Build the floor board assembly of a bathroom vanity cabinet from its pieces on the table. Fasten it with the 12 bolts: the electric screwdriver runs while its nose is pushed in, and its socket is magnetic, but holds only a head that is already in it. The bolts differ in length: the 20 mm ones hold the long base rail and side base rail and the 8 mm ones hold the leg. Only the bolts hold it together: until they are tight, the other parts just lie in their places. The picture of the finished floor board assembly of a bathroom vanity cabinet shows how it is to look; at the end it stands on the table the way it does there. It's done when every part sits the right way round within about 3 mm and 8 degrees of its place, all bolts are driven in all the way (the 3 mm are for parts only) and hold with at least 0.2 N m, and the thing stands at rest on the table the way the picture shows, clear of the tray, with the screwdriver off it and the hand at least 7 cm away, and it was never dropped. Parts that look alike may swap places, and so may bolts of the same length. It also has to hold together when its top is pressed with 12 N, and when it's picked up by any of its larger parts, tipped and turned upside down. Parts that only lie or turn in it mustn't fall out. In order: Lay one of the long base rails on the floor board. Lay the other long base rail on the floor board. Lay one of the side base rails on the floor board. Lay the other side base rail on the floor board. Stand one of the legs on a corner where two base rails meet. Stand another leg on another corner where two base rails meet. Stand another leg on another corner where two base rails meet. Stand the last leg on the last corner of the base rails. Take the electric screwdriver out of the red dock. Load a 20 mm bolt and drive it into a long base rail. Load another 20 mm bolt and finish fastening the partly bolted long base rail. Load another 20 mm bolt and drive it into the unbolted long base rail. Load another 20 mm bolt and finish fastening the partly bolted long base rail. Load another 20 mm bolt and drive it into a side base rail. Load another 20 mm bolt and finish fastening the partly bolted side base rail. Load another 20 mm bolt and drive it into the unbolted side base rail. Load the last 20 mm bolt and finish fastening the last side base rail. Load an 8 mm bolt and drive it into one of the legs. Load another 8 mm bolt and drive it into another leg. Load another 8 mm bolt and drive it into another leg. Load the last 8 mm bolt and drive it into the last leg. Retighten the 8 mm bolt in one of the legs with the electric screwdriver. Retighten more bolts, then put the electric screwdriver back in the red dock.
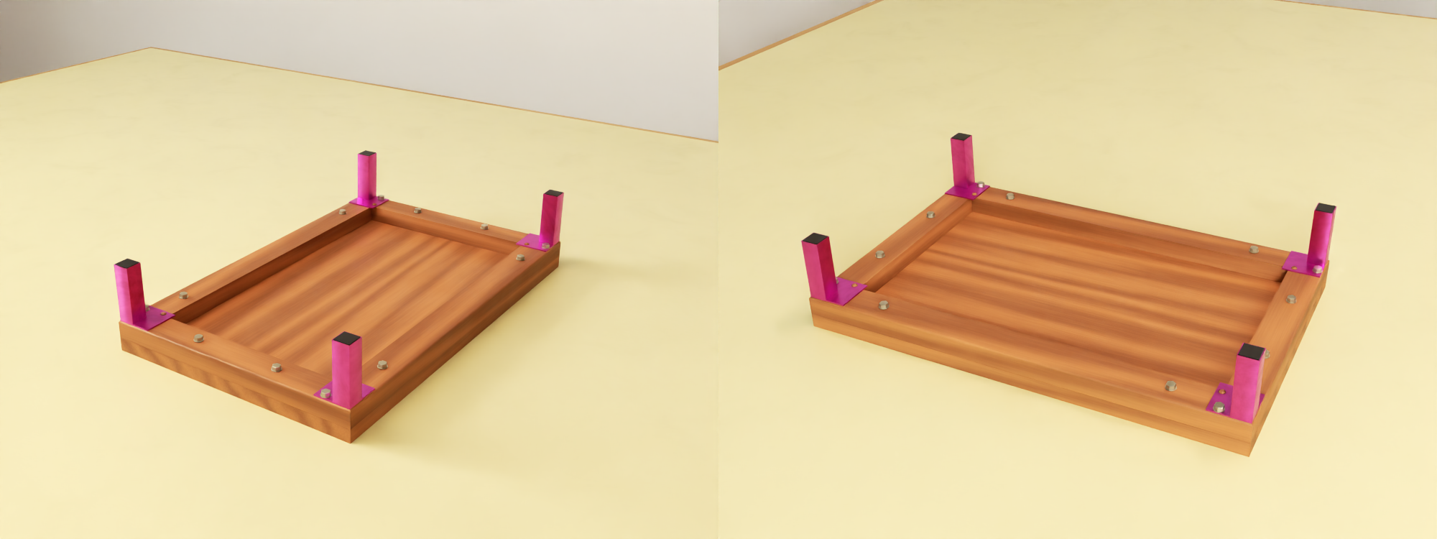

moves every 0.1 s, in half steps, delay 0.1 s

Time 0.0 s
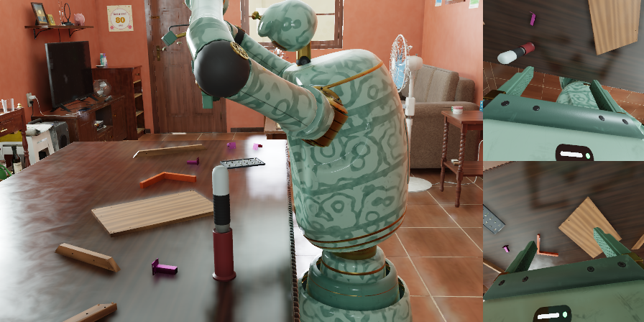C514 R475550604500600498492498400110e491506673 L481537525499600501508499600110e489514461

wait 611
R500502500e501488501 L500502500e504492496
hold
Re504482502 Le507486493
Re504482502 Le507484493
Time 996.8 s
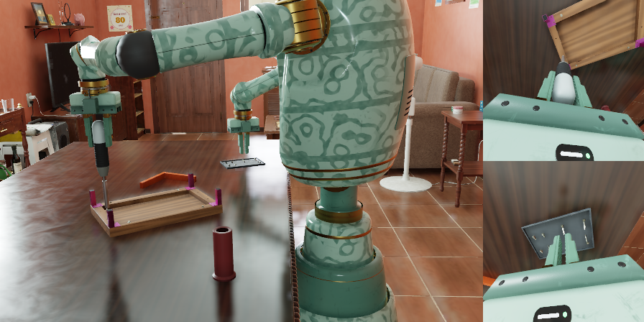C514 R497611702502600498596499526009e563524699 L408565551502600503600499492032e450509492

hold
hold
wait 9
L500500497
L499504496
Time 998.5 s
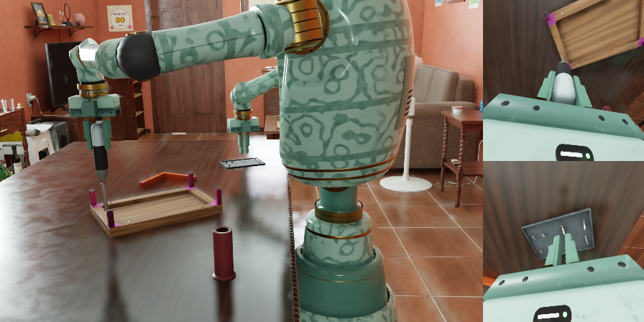C514 R497611702502600498596499526009e563524699 L408567549502600503600499492032e451510491

L503502500
L503504500
R500500500
hold
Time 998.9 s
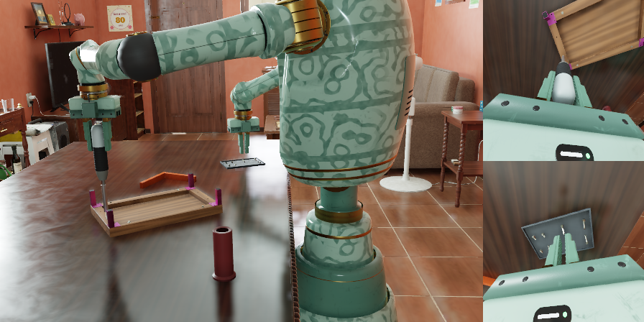C514 R497611702501600498596499526009e563524699 L408568549501600503600499493032e451510491

hold
hold
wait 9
L501500499
L501496499
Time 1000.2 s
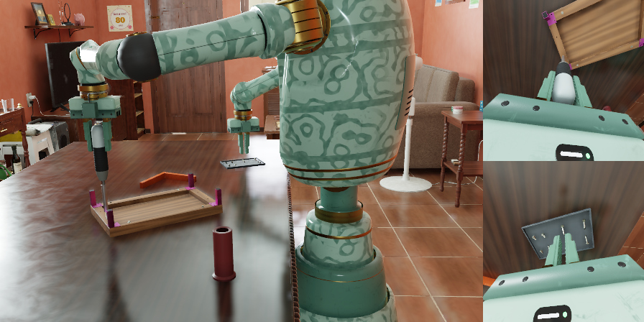C514 R497611702501600498596499526009e563524699 L408568549501600503600499492032e451510491

hold
L500500500
hold
L500500500
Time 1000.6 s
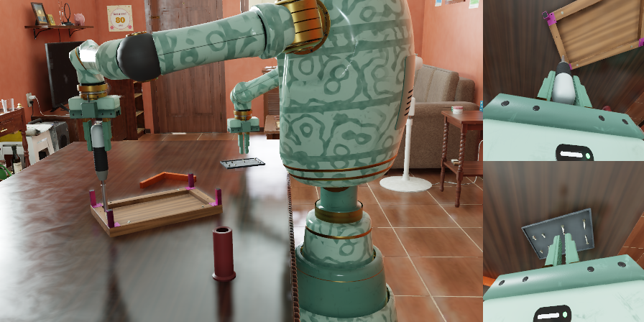C514 R497611702502600498596499526009e563524699 L408568549502600503600499492032e451510491

L499500499
L500500497
L503502497
L506502500
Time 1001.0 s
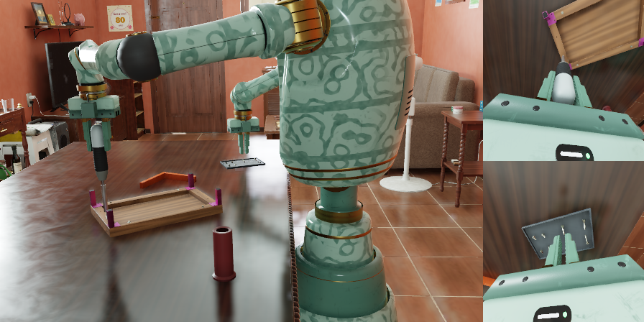C514 R497611702502600498596499526009e563524699 L408568549502600504600499492032e451510491

L504502502
L500502503
hold
L501504499
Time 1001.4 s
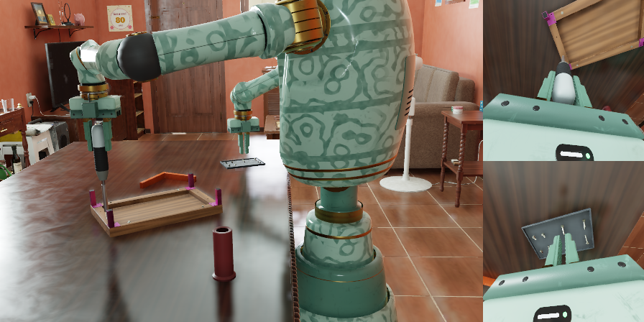C514 R497611702502600498596499526009e563524699 L408568549501600503600499492032e451510491

L500504497
hold
hold
hold
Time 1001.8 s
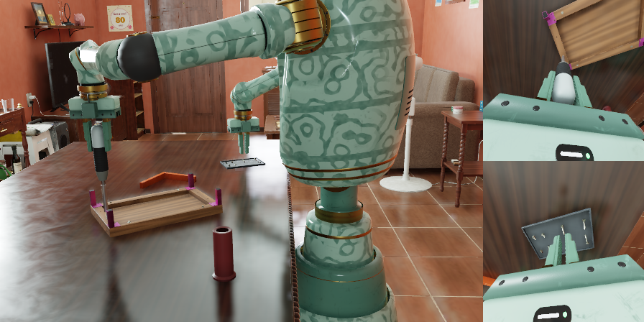C514 R497611702501600498596499526009e563524699 L408568549502600503600499492032e451510491

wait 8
L501500499
L501498499
L501498499
hold
L500500500
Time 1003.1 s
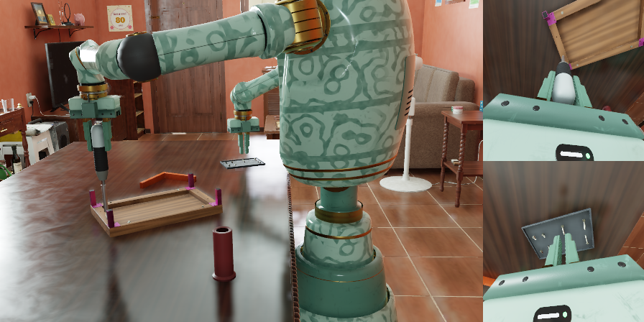C514 R497611702502600498596499526009e563524699 L408568549501600504600499492032e451510491

L497500500
L499500499
L502500496
L504500496
